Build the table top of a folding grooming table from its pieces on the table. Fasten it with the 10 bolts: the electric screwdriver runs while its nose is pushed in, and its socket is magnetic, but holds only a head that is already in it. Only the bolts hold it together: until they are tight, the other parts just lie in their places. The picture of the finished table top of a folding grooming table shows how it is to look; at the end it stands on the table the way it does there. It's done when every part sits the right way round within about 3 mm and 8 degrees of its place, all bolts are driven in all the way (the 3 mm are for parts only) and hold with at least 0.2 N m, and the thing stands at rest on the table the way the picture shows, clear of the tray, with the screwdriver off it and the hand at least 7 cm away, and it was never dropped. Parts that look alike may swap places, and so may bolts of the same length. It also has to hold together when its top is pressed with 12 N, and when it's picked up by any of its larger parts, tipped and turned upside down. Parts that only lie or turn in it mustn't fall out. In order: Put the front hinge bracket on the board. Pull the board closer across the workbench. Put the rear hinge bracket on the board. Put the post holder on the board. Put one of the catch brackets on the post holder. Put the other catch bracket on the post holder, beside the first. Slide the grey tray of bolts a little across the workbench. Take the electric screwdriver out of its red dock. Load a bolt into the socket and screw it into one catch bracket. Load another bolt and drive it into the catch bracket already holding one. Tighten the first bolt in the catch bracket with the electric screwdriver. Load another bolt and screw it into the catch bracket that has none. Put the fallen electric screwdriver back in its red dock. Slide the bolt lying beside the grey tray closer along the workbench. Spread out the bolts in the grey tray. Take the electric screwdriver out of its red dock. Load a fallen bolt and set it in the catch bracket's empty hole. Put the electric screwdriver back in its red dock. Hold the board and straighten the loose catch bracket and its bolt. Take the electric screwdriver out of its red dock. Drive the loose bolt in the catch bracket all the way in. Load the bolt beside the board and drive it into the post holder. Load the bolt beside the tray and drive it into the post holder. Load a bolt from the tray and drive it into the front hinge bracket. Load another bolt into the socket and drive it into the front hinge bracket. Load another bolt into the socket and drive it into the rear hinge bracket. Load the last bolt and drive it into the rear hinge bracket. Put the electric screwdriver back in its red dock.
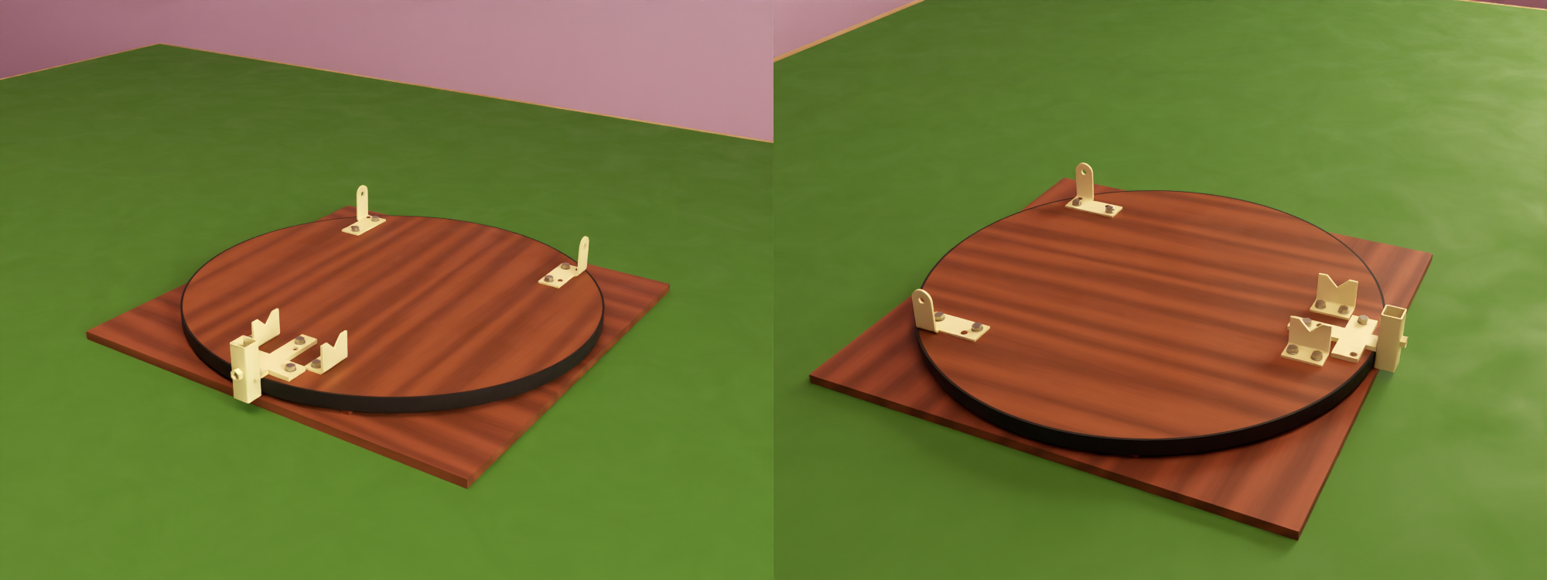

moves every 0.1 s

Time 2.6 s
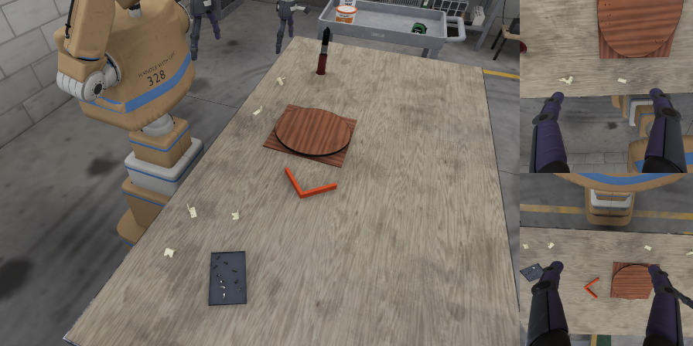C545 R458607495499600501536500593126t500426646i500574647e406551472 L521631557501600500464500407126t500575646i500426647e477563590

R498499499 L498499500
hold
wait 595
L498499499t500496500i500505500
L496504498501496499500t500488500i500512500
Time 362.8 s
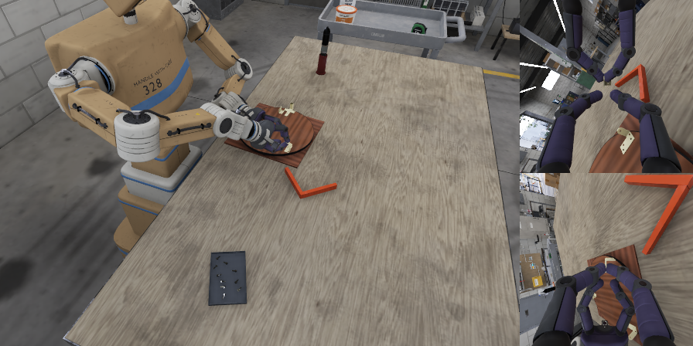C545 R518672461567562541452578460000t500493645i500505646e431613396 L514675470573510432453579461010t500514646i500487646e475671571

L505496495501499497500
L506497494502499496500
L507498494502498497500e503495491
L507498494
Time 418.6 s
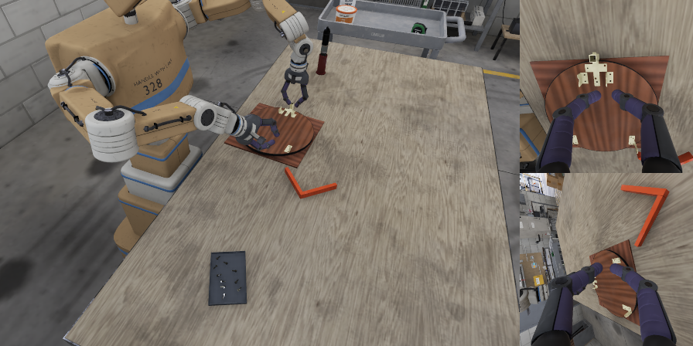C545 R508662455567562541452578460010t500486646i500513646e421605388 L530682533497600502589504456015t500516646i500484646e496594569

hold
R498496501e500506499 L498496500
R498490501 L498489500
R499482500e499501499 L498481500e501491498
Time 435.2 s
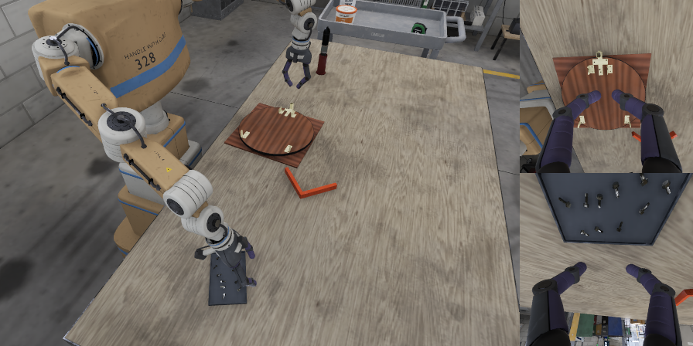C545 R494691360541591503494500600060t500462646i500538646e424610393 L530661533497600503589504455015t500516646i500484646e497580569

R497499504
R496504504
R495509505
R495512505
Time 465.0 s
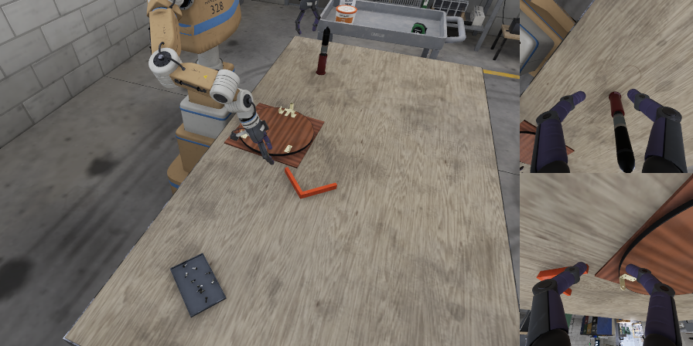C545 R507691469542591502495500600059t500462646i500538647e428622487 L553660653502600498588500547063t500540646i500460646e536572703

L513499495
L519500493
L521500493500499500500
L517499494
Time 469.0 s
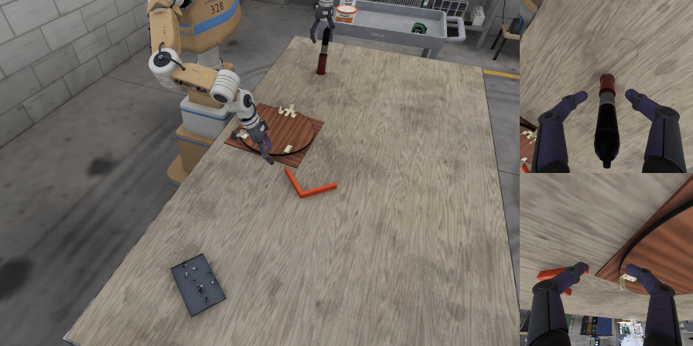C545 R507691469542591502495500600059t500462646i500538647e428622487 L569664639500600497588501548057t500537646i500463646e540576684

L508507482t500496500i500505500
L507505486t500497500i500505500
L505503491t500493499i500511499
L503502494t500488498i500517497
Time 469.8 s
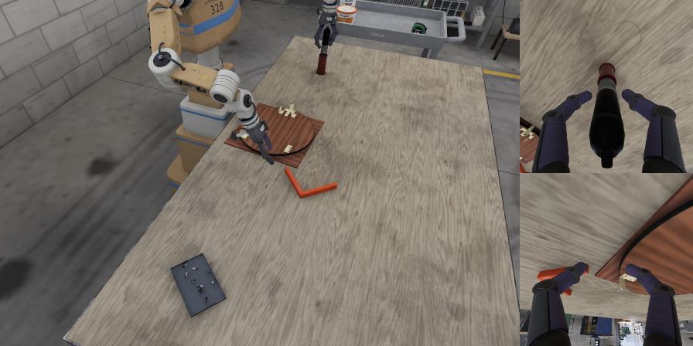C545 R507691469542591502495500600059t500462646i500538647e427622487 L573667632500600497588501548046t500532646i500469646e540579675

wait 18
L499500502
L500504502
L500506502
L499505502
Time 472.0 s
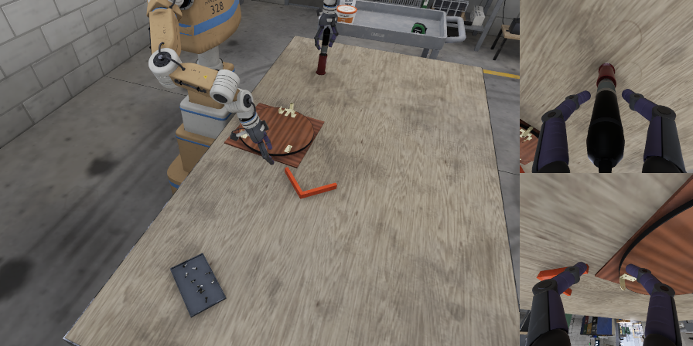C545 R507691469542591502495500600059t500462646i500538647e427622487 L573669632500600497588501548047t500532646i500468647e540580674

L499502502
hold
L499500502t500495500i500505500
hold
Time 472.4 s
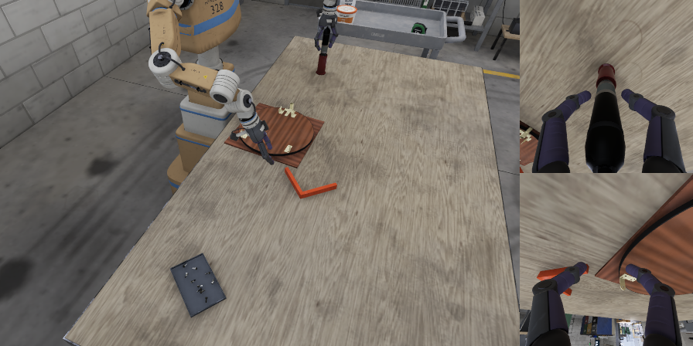C545 R507691469542591502495500600059t500462646i500538647e427622487 L573670632500600497588501548043t500530646i500470647e540581675

Lt500495500i500505500
Lt500495500i500505500
Lt500495500i500505500
Lt500495500i500505500
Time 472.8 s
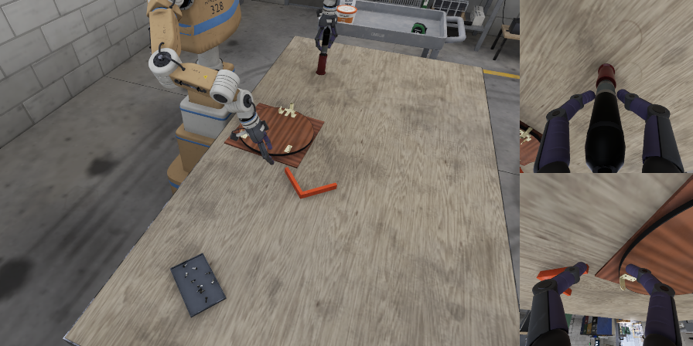C545 R507691469542591502495500600059t500462646i500538647e427622487 L573670632500600497588501548032t500524646i500475647e540581675

Lt500495500i500505500
Lt500495500i500505500
Lt500496499i500507498
Lt500487495i500520492
Lt500478490i500532484
Lt500476488i500535482
Lt500475488i500536482
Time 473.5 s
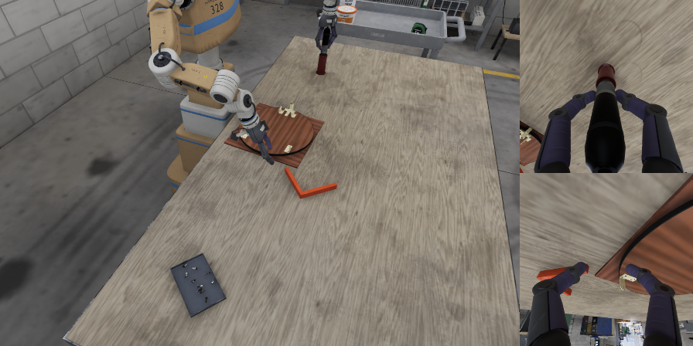C545 R507691469542591502495500600059t500462646i500538647e427622487 L573670632500600497588501548024t500520646i500479646e540581675

Lt500476489
hold
hold
hold
hold
hold
hold
hold
hold
hold
hold
hold
hold
hold
hold
hold
hold
hold
hold
hold
hold
hold
hold
hold
hold
hold
hold
hold
hold
hold
hold
hold
hold
hold
hold
hold
hold
hold
hold
hold
hold
hold
hold
hold
hold
hold
hold
hold
hold
hold
hold
hold
hold
hold
hold
hold
hold
hold
hold
hold
hold
hold
hold
hold
hold
hold
hold
hold
hold
hold
hold
hold
hold
hold
hold
hold
hold
hold
hold
Li500535483
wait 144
Rt500498501i500502501
Rt500490502i500510502
Rt500478503i500522503
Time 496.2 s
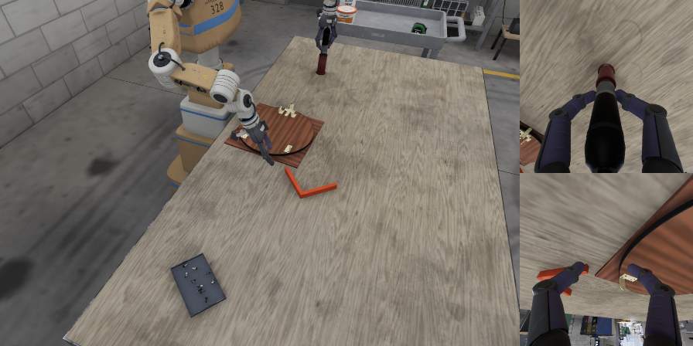C545 R507691469542591502495500600071t500456648i500543648e427622487 L573670632500600497588501548024t500520646i500479646e540581675

Rt500472501i500527501
Rt500474498i500527498
Rt500485497
Rt500493498
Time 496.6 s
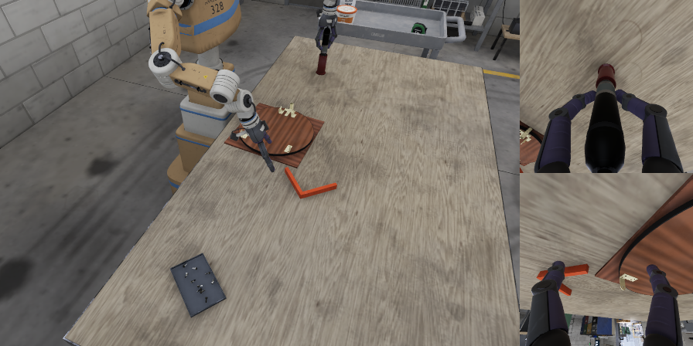C545 R507691469542591502495500600126t500428647i500571648e427622487 L573670632500600497588501548024t500520646i500479646e540581675

hold
hold
hold
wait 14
Rt500502500i500498500
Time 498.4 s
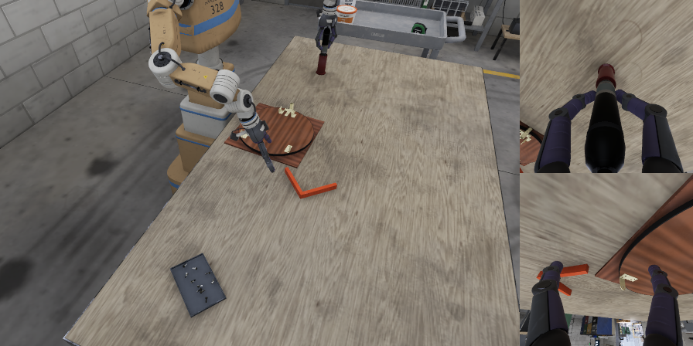C545 R507691469542591502495500600126t500425646i500574647e427622487 L573670632500600497588501548024t500520646i500479646e540581675

R499497503502504501500t500512500i500488500 L499497501
R498496506504509502500 L499494501
R498495511508516504500t500510499i500491499 L498487501
R498495515511522507500t500507500i500491499e515497501 L497479501
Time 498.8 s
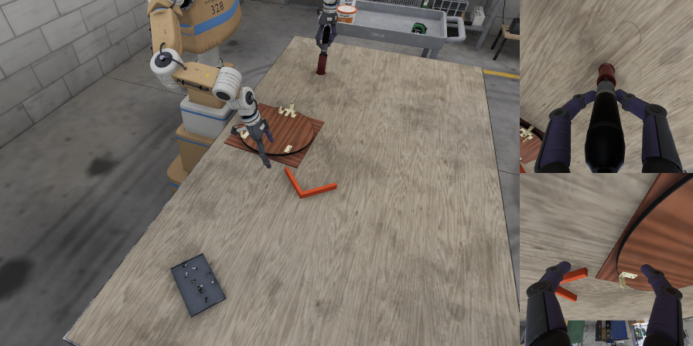C545 R507690472538593503513491599106t500438646i500561647e429622487 L573667632500600497588501548024t500520646i500479646e540579675

R498494517513528509500t500506500i500490499e518491500 L498472501500501499500
R497493519514533510500t500506500i500489500e519486499 L499466501501501499500
R497492520514535511500t500506500i500488500e520484499 L499462500
R496493520513536511500t500507500i500488496e522484500 L498459499e490475491
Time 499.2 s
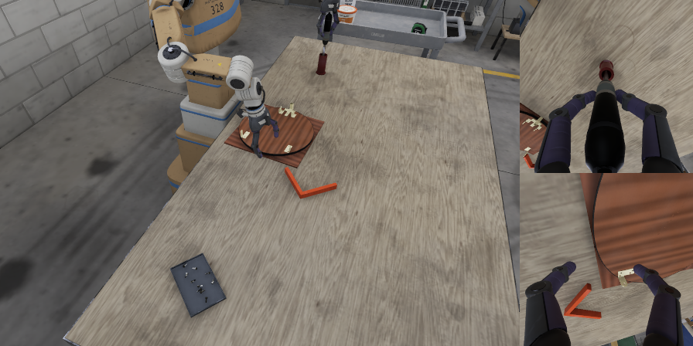C545 R506688478527596507554479581088t500445646i500550647e435617487 L573654631501600498588500547024t500520646i500479646e538571675

R496493520512536512500t500507500i500488492e522484502 L497461497500502500500e487473488
R497493521511537512500t500508500i500487485e523483503 L496463493500504499500
R497494520509536512500t500508497i500489487e523485504 L494474488501506500500
R498493519508536512500t500508494i500490492e524484505 L492485482500509500500
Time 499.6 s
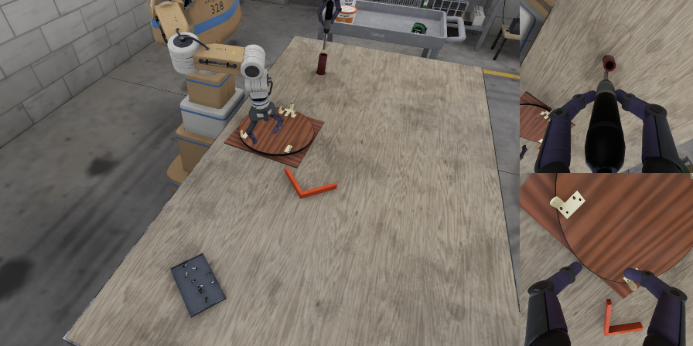C545 R504686487513599511594484530058t500456645i500531632e442610487 L571639627502600499591499541024t500520646i500479646e533561669

R498494518507533512500t500508491i500490497e523485506 L490494479500511500500
R498493516505529511500t500511488i500488499e521485507 L489498478500512500500
R498494512503523508500t500511489i500488499 L491500481500510500500
R499496508502515505500t500509493i500488500e512492505 L492501488500508500500
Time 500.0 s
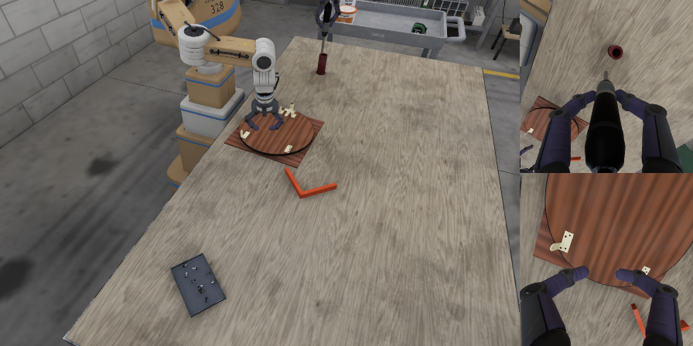C545 R503685493504599515600497490032t500469631i500519630e449604489 L568639617501600499597499525024t500520646i500479646e530561661

R498498505501507503500t500506497i500495500 L495501495
Rt500505499i500495500 L498500499499501500500
Rt500505500i500498500
Rt500513500
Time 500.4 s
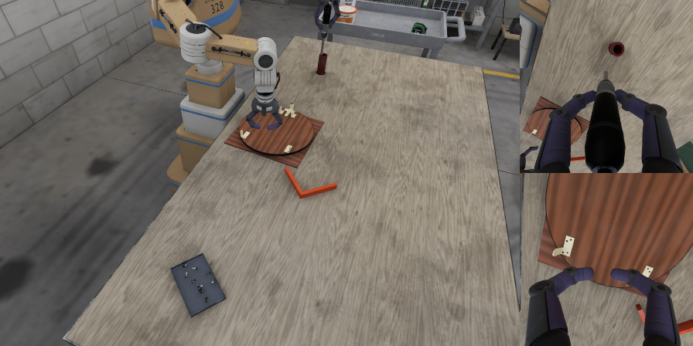C545 R503684493503599515599499487020t500476630i500513631e450603490 L567640616501600498597499523024t500520646i500479646e530561660

Rt500504499i500496498
Rt500507496i500488493
Rt500510493i500481488 L498498503 B500497500
Rt500512494i500483489 B500491500
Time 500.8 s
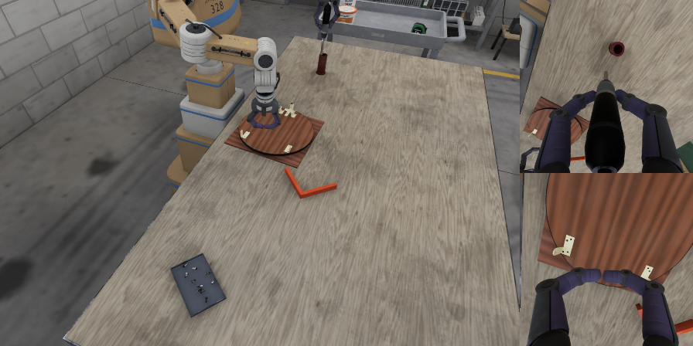C545 R503684493503599515599499487001t500485626i500503625e450603489 L567640616501600498597499523024t500520646i500479646e530561660

Rt500508497i500492496 B500484500
Rt500500504i500512507 B500477500
Rt500499504 B500469500
B500463500
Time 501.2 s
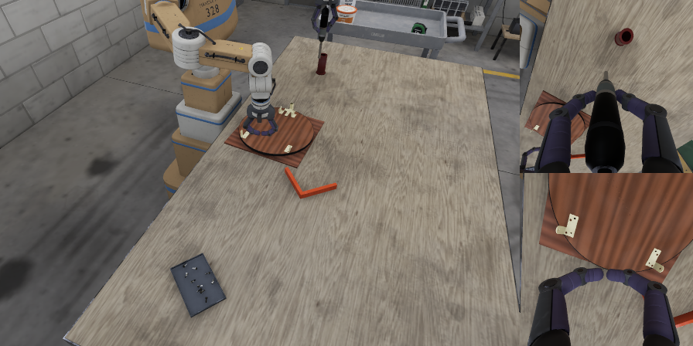C545 R499684484503599515599499487003t500488628i500508628e447603480 L564640607501600498597500523024t500520646i500479646e526561651

B500455500
B500450500
B500445500
B500441500
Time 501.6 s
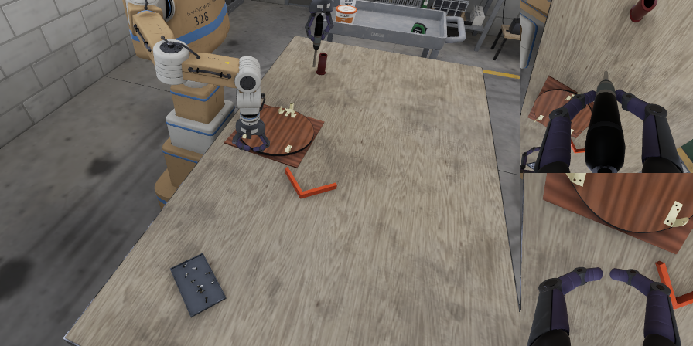C545 R490684461503599515599499487009t500487630i500513630e439603460 L554640584501600498597499523024t500520646i500479646e518561631

B500437500
B500433500
L498498500 B500432500
B500428501
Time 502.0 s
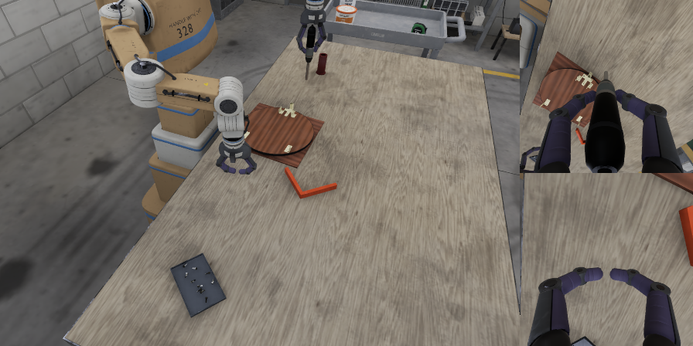C545 R479684433503599515599499487009t500487630i500513630e428603433 L543640556501600498597499523024t500520646i500479646e507561604

B500430500
B500429500
B500430500
B500432500
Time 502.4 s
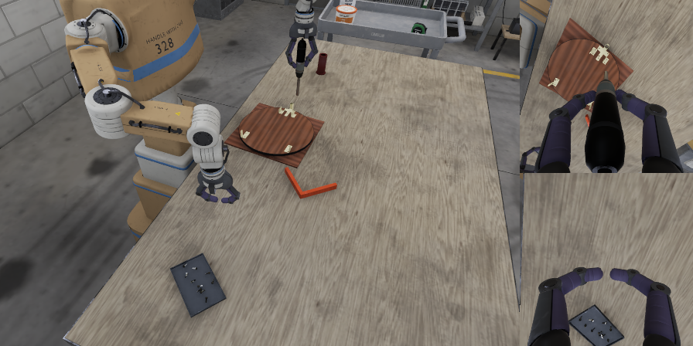C545 R468684404503599515599499487009t500487630i500513630e417603404 L532640527501600498597499523024t500520646i500479646e496561575

B500434500
B500439500
B500442500
B500447500
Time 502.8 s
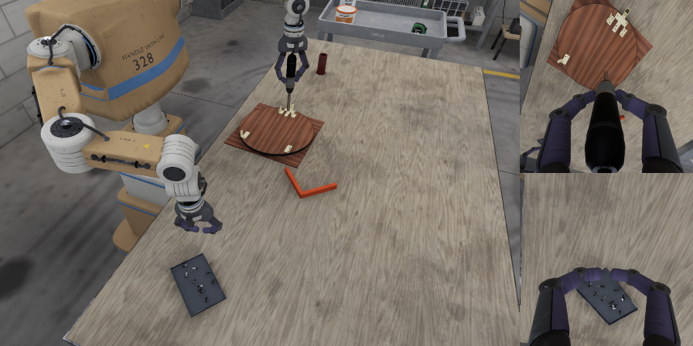C545 R459685382503599515599499487009t500487630i500513630e407603378 L523640505501600498597499523024t500520646i500479646e486561549

B501452501
B501457501
B500465500
B500470500
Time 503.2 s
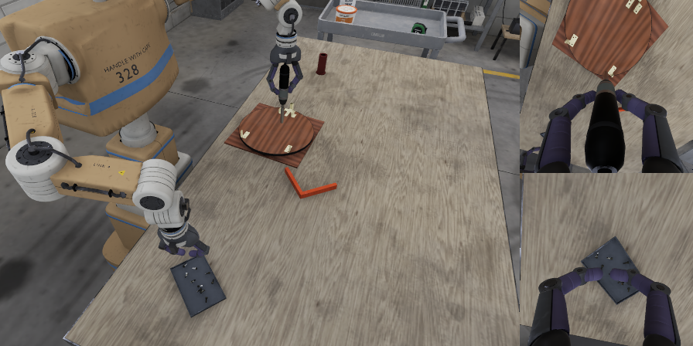C545 R452685363503599515599499487009t500487630i500513630e400603361 L516640486501600498597499523024t500520646i500479646e479561532

B500478500
B500485500
B500493500
hold
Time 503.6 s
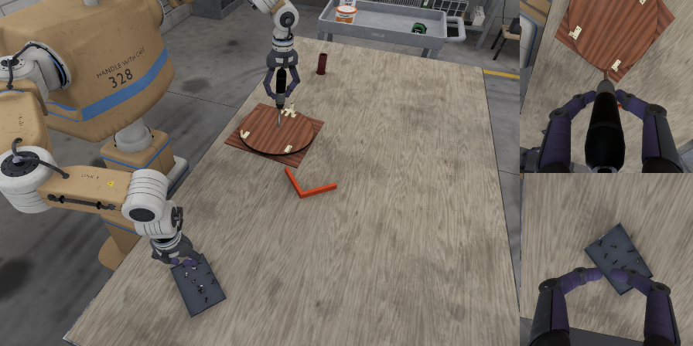C545 R450685358503599515599499487009t500487630i500513630e398602354 L514640481501600498597499523024t500520646i500479646e476561525

hold
hold
hold
hold
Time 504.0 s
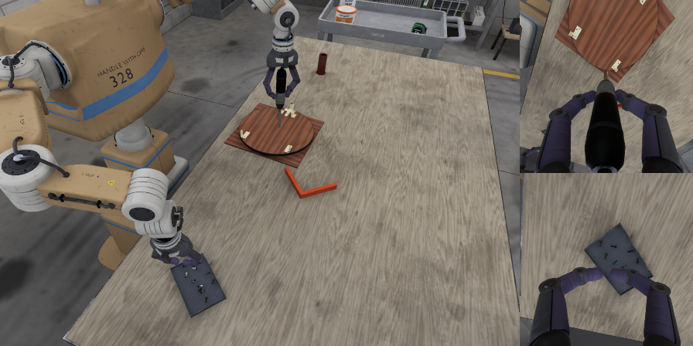C545 R450685358503599515599499487009t500487630i500513630e398603354 L514640481501600498597499524024t500520646i500479646e476561525

hold
hold
hold
hold
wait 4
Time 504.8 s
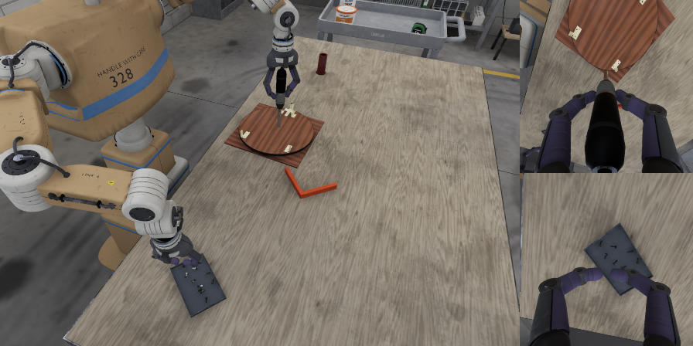C545 R450685358503599515599499487009t500487630i500513630e398603354 L514640481501600498597499524024t500520646i500479646e476561525

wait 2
R499500502
R499505502 L498499503
R499512502e505501503 L498499504
R498519503 L499498504
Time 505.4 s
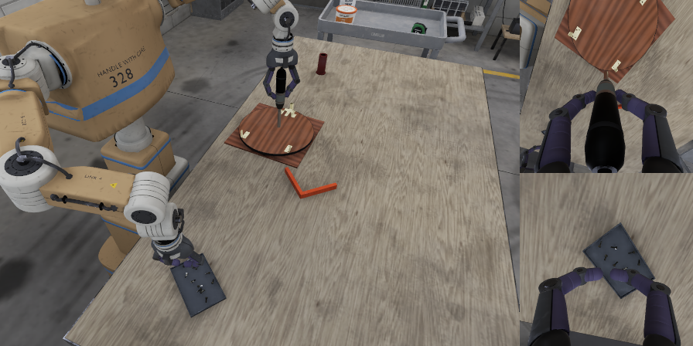C545 R450688358503599515599499487009t500487630i500513630e398603355 L514640482501600498597499523024t500520646i500479646e477561526

R498521503e506506504 L499498503
R498519502
R499513502
R499506502
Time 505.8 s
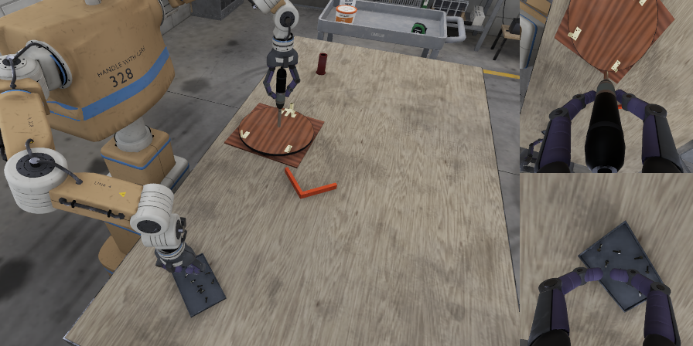C545 R450697359503599515599499487009t500487630i500513630e399606356 L514640482501600498597499524024t500520646i500479646e477561526

hold
hold
hold
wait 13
R499503501500501500500
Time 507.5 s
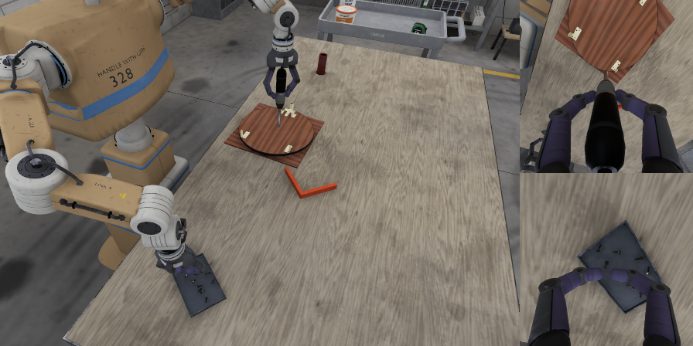C545 R450697359503599515599499487009t500487630i500513630e399606356 L514640482501600498597499524024t500520646i500479646e477561526

R498510500500502500500
R498511500
R498508501
R499505502
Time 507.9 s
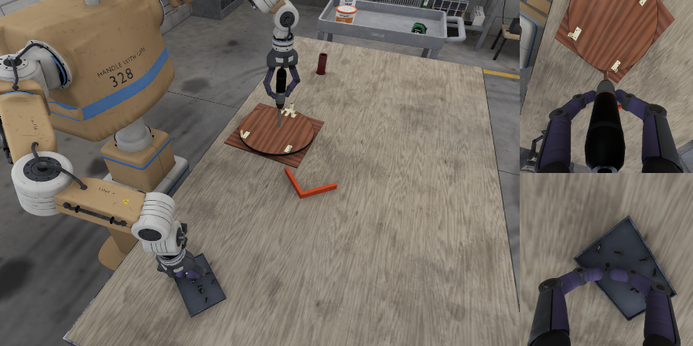C545 R450702359503599515599499486009t500487630i500513630e400609357 L514640482501600498597499524024t500520646i500479646e477561526

R499504502
R499502502
hold
hold
R499499501t500500501
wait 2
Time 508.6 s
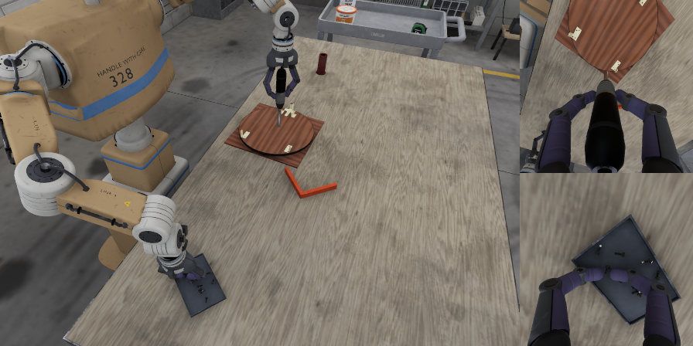C545 R450703359503599515599499486008t500487630i500512630e400610357 L514640482501600498597499524024t500520646i500479646e477561526

Rt500499501i500500501
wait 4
Rt500499501i500501501
hold
Rt500499502
hold
hold
hold
Ri500501501
R499500502t500504501i500496501
Rt500504500i500495500
Rt500504500i500495500
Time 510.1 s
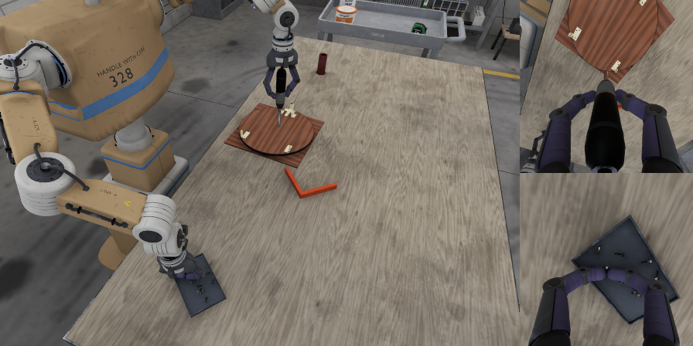C545 R450703359503599515599499486002t500490630i500510631e400610357 L514640482501600498597499524024t500520646i500479646e477561526

Rt500504500i500495500
Ri500496500
Rt500503500
Rt500501498i500496497
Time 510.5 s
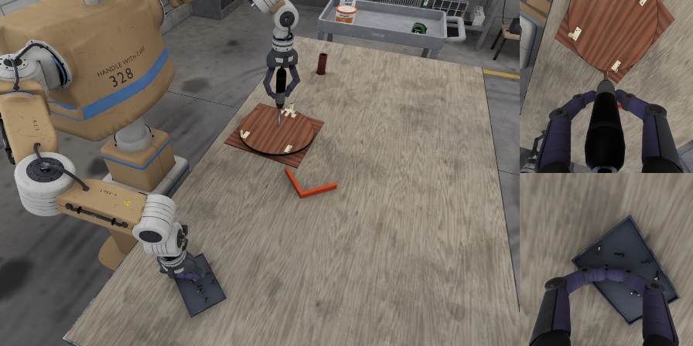C545 R450703359503599515599499486000t500493630i500507631e400610357 L514640482501600498597499524024t500520646i500479646e477561526

Rt500504496i500491494
Rt500506495i500487492
Ri500488493
Rt500507496
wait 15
L498498502
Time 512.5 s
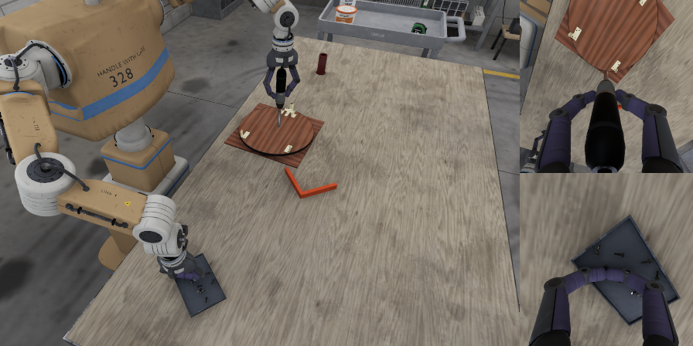C545 R450703359503599515599499486000t500493629i500506630e400610357 L514640482501600498597499524024t500520646i500479646e477561526

R498498501 L493498500
R498496502 L487497497500498499500
R499491503500501500500i500488492 L476495491500497500500
R500485505501501499500 L466494486500496500500e494493497
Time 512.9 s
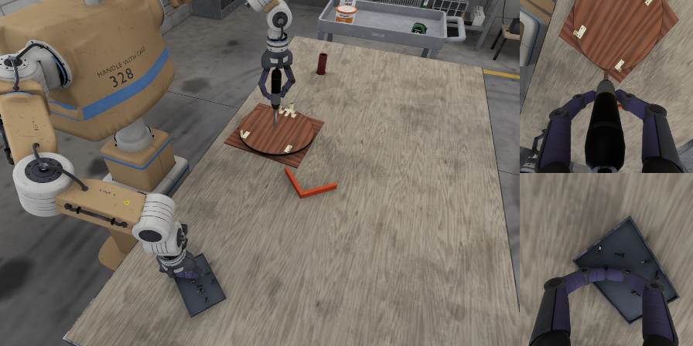C545 R450702359503599515599499485000t500493630i500506630e400609357 L508639479502600498597499526024t500520646i500479646e476560527

R501481511503502497500 L460494483500495500500
R504480518504504495500 L457494481500495501500e492494491
R506483526506506493500 L461494483500496501500e490492489
R508487534509507491500 L468495487500497500500e490492490
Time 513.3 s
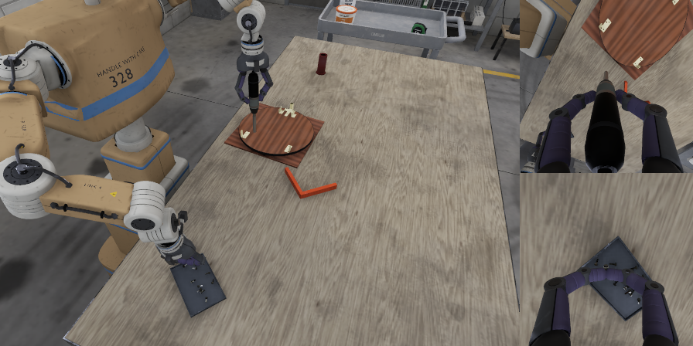C545 R452695366511597521598493479000t500493629i500506630e394607353 L491637470502600498594498533024t500520646i500479646e473556524

R509490539511508490500 L477497492499497501500
R510491540512508489500 L487497496
R511492540513508489500e483509496
R511493541514508489500 L498498501500500500500
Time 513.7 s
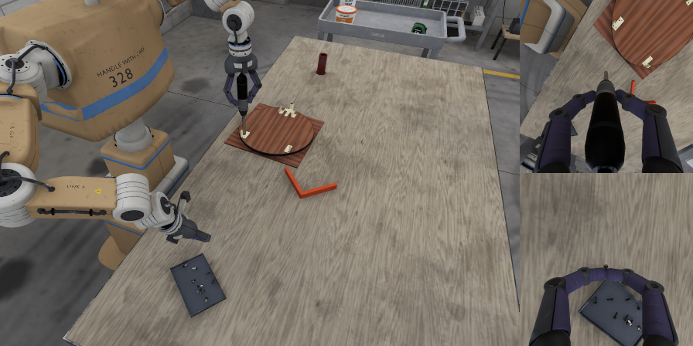C545 R456691381527591532593484467000t500493629i500506630e386611351 L485637467502600498594499535024t500519646i500479646e471555523

R511493542514508489500
R511492541514508489500
R510493541514508489500 L500498502
R511493542514508489500
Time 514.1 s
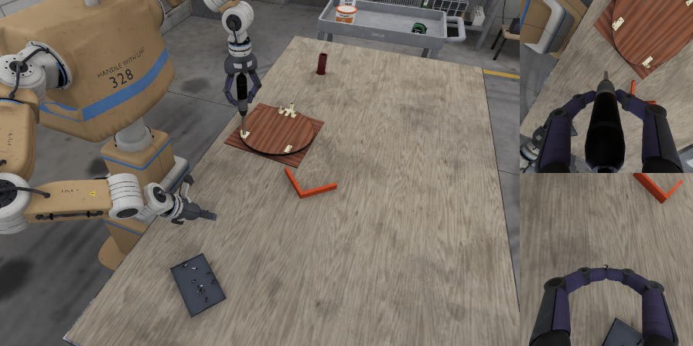C545 R462688402546575547584479451000t500493629i500506630e380617351 L485637467502600498594499535024t500519646i500479646e471555522

R510494541515507490500
R510494543515507490500e496521509
R510494542515506490500
R511494542515506490500
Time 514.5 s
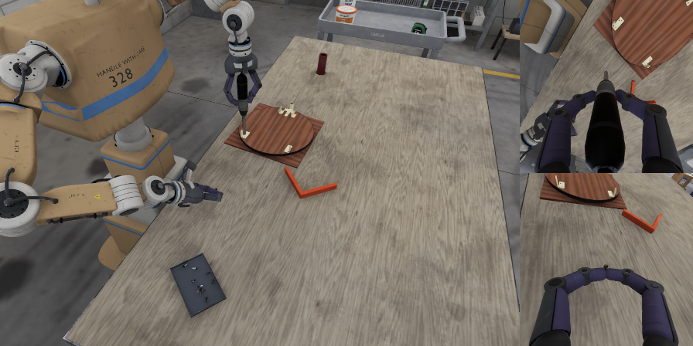C545 R467685420561557556576480438000t500493629i500506630e378626355 L485637467502600498594499535024t500520646i500479646e471555522

R511495542516506490500
R511494544516506490500i500488493
R511493543516505490500t500504497i500492495
R511493542515504490500t500502499i500495498e507530527
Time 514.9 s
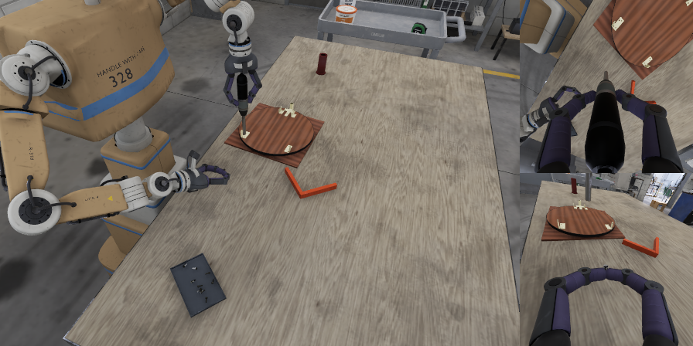C545 R472682438571534562568487428000t500493629i500505630e379640364 L485637467502600498594499535024t500519646i500479646e471555522

R512493543515504491500i500495497
R512493542515504491500
R513494540515504492500t500504498
R514496539513503493500i500494496
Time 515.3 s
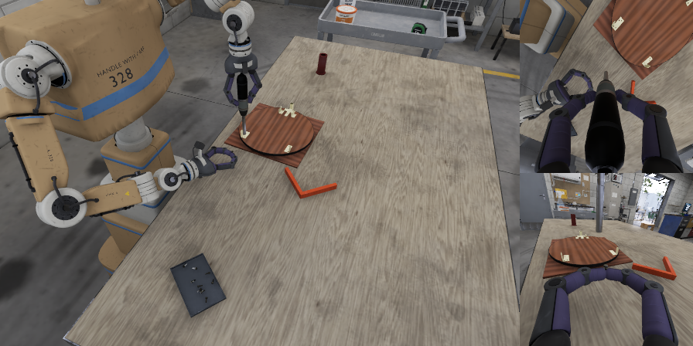C545 R478679456577510563563496423000t500493630i500505630e382652378 L485637467502600498594499535024t500519646i500479646e471555522

R515497533509502494500t500505497i500493495
R515497526506501496500i500492495e517509527
R514497519t500506496i500491494
R510498512i500490494
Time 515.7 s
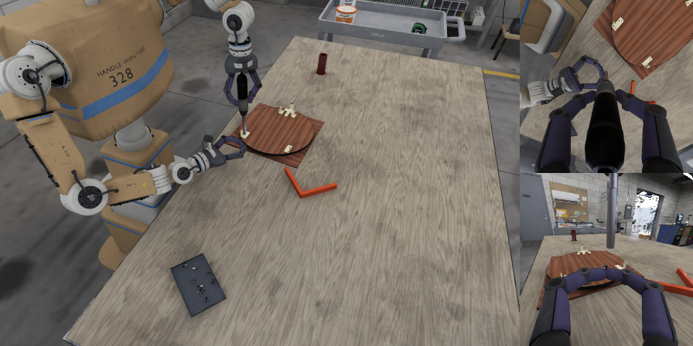C545 R484678468578499562562500422000t500493630i500505630e388657391 L485637468502600498594499535024t500519646i500479646e471555522

R505498506500500500500i500489493
Rt500507496
Rt500508495i500488492
Rt500507496i500489493
